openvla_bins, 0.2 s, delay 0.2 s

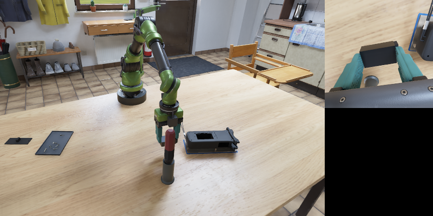R 20 110 788, -2 85 53, 93 -17 31, 60. Camera 584, 3 -86 -52

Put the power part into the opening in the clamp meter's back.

160 114 129 127 142 137 136
